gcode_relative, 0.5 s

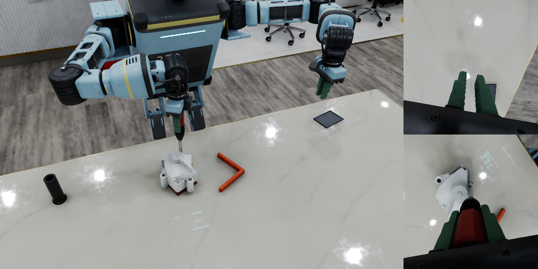R 429 -107 229, 0 0 -100, -86 51 0, 33. L 478 410 268, 0 -1 -100, -100 2 -1, 15. Camera 1219 -309 910, -70 25 -67, 34 94 0

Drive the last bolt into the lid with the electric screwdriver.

T1 G91 G1 X-0.9 Y0.3 Z-5.6 A0.0 B0.0 C0.0 S20.1
